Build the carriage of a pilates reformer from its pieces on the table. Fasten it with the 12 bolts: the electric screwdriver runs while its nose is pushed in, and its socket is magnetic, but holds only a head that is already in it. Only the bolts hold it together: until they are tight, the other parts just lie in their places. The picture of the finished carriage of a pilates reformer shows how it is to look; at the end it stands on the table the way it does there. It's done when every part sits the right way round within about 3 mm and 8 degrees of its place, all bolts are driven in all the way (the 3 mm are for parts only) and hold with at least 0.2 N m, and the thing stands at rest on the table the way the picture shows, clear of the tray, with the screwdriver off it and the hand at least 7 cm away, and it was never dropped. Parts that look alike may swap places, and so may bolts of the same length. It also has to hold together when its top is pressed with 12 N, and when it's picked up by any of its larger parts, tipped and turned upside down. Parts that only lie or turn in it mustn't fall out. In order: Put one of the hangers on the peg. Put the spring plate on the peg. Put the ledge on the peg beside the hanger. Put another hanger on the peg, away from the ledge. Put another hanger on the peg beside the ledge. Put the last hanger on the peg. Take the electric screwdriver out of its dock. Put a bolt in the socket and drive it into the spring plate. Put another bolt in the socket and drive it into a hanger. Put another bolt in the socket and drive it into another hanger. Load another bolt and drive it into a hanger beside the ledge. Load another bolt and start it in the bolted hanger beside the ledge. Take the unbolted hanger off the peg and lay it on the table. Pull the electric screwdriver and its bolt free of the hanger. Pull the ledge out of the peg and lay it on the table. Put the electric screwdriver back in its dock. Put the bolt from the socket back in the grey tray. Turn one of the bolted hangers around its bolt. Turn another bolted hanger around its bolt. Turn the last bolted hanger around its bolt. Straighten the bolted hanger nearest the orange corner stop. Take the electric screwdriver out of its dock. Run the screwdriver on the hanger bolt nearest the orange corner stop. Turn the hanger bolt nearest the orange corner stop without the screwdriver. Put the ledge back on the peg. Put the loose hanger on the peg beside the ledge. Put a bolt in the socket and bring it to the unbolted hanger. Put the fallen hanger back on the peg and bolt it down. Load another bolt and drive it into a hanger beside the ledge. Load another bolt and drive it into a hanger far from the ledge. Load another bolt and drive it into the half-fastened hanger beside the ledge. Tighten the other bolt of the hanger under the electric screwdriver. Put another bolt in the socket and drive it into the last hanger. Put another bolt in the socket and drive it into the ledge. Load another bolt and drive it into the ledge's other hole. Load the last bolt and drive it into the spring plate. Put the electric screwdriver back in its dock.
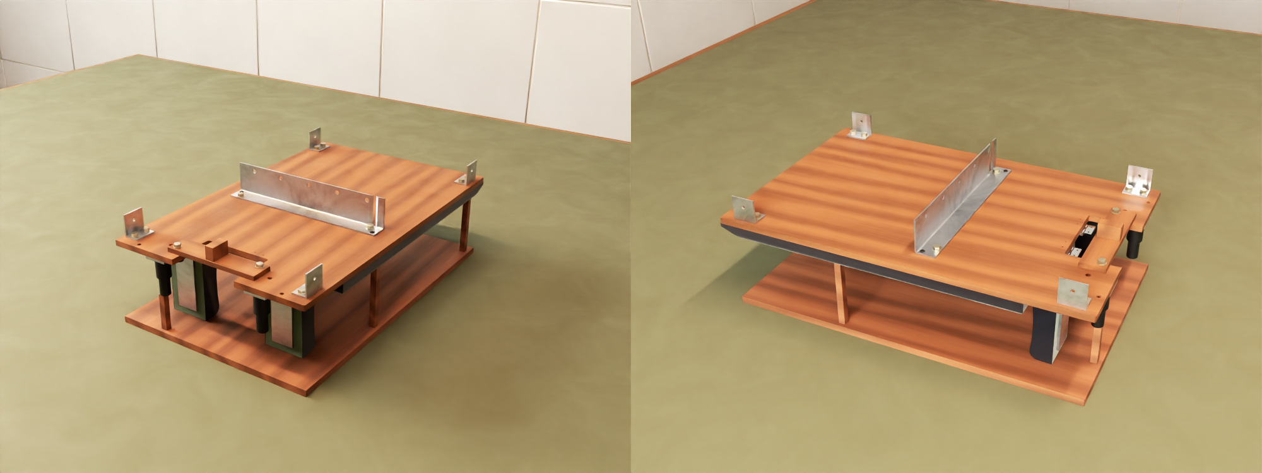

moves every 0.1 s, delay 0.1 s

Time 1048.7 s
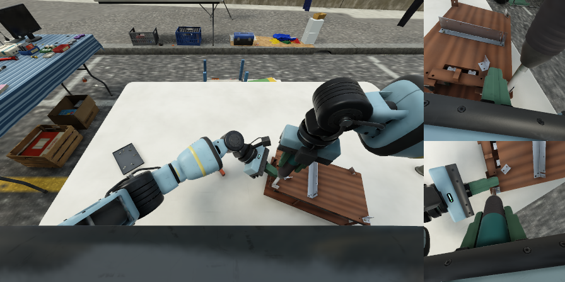C551 R556596307500600500591500459033e628547281 L563625313582544462458501409000e455597289

hold
hold
hold
hold
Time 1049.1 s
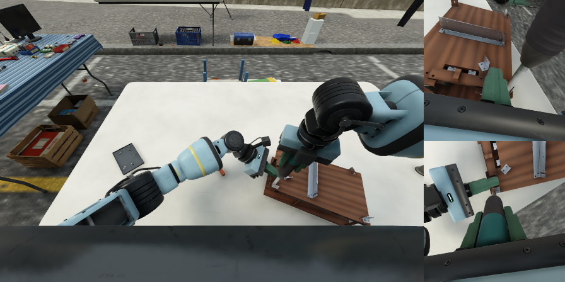C551 R556596307500600500591500459033e628547281 L563625313582544462458501409000e455597289

hold
hold
hold
hold
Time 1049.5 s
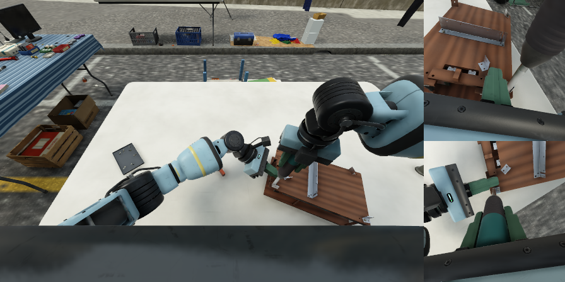C551 R556596307500600500591500459033e628547281 L563625313582544462458501409000e455597289

hold
hold
hold
hold
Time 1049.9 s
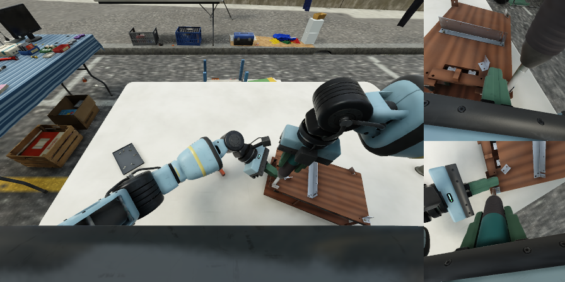C551 R556596307500600500591500459033e628547280 L563625313582544462458501409000e455597289

hold
hold
hold
hold
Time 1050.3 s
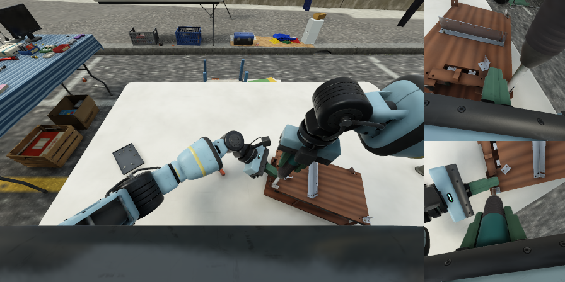C551 R556596307500600500591500459033e628547280 L563625313582544462458501409000e455597289

hold
hold
hold
hold
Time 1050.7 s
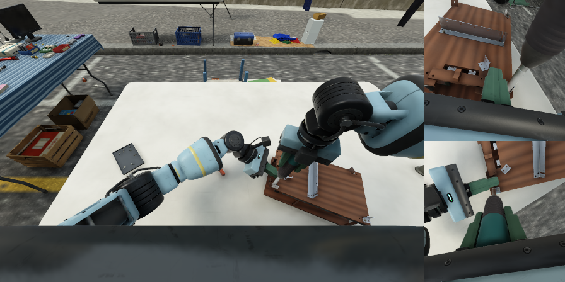C551 R556596307500600500591500459033e628547280 L563625313582544462458501409000e455597289

hold
hold
hold
hold
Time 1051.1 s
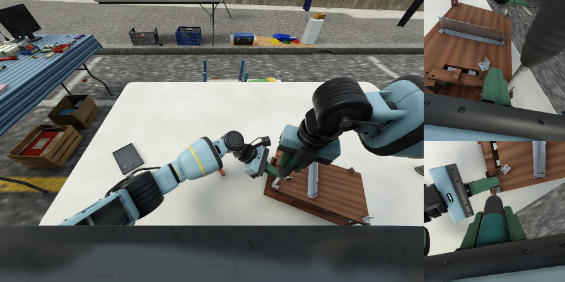C551 R556596307501600500591500459033e628547281 L563625313582544462458501409000e455597289

hold
hold
hold
hold
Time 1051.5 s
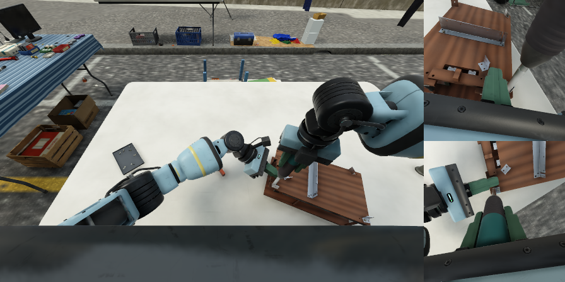C551 R556596307500600500591500459033e628547280 L563625313582544462458501409000e455597289

hold
hold
hold
hold
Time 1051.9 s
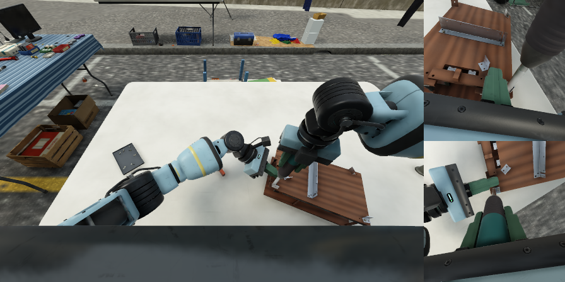C551 R556596307500600500591500459033e628547281 L563625313582544462458501409000e455597289

hold
hold
hold
hold
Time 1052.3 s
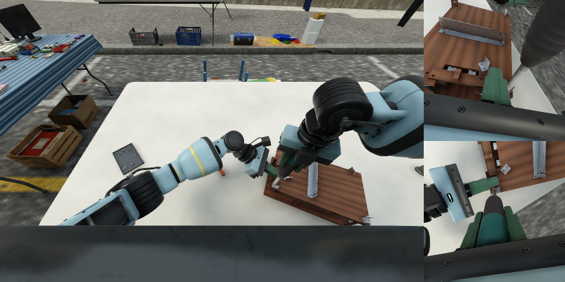C551 R556596307500600500591500459033e628547281 L563625313582544462458501409000e455597289

hold
hold
hold
hold
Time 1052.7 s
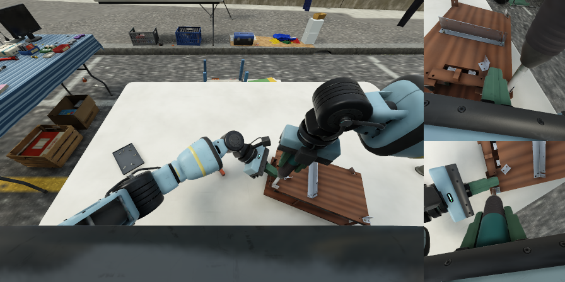C551 R556596307500600500591500459033e628547280 L563625313582544462458501409000e455597289

hold
hold
hold
hold
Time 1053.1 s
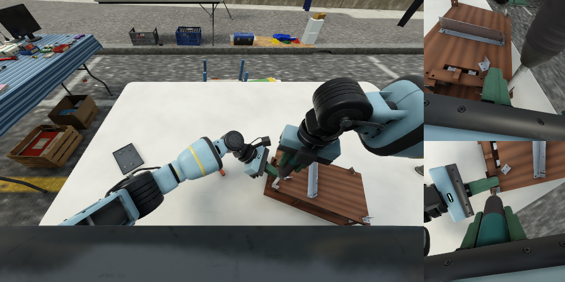C551 R556596307500600500591500459033e628547281 L563625313582544462458501409000e455597289

hold
hold
hold
hold
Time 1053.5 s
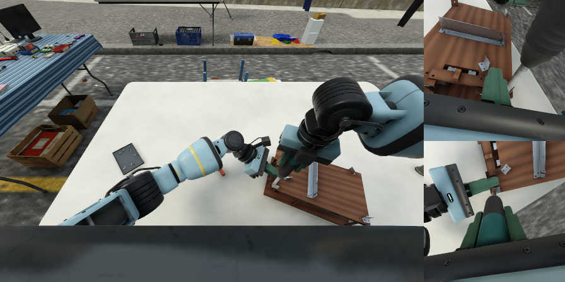C551 R556596307500600500591500459033e628547281 L563625313582544462458501409000e455597289

hold
hold
hold
hold
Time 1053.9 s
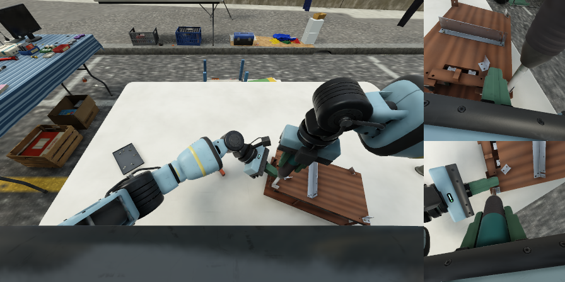C551 R556596307500600500591500459033e628547280 L563625313582544462458501409000e455597289

hold
L500501500
L500504500500500502500
L500507500500500503500
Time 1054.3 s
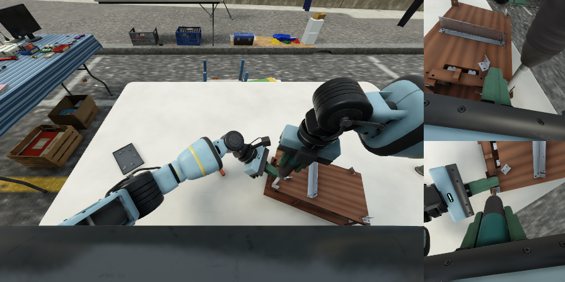C551 R556596307500600500591500459033e628547281 L563626313581545462458500409000e455597289

L500507500
L499506500500500501500
L499505500
L500505500
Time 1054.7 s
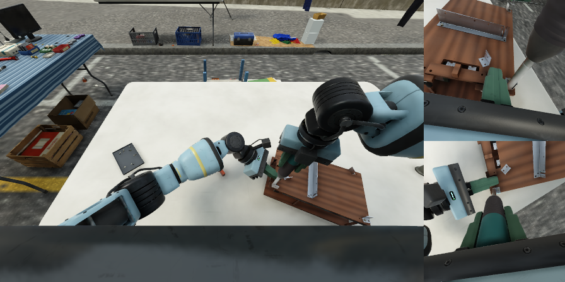C551 R556596307500600500591500459033e628547281 L562629313580547462458499409000e456597289

L501504499
L500504500
L500505500
L500506500
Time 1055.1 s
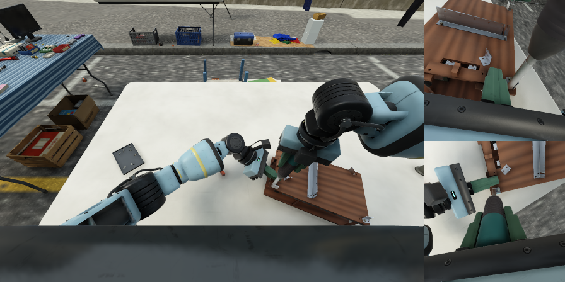C551 R556596307500600501591500459033e628547280 L563630313580546462458500409000e457597288

R500498501 L500506500
hold
hold
L499504499
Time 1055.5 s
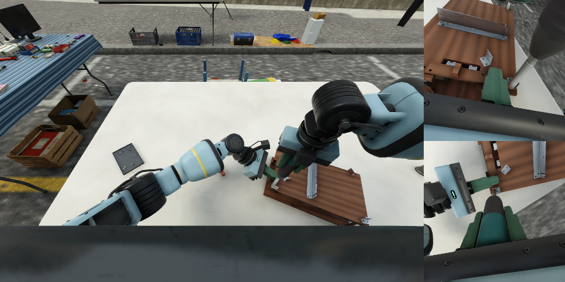C551 R556597307500600500591500459033e628547280 L563630313581546462458500409000e457597288

hold
hold
L499504500
hold
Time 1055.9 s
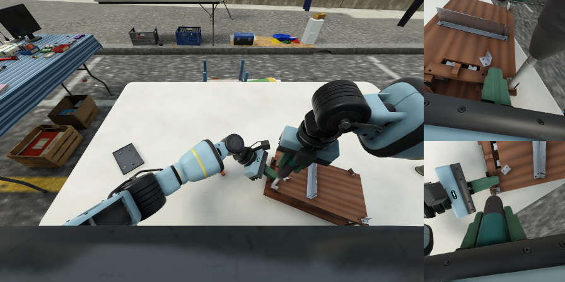C551 R556597307500600500591500459033e628547280 L563630313581546462458500409000e457597288

hold
hold
hold
hold
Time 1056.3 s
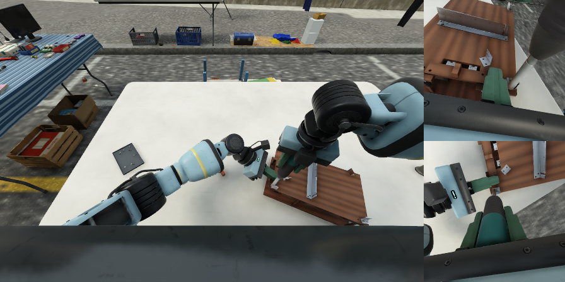C551 R556597307500600500591500459033e628547280 L563630313581546462458500409000e457597288

hold
hold
hold
hold
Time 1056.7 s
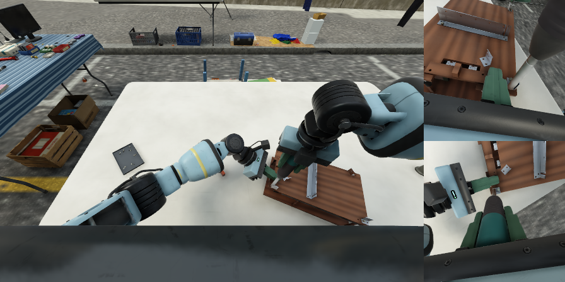C551 R556596307500600501591500459033e628547280 L563630313581546462458500409000e457597288

hold
hold
hold
R501498501
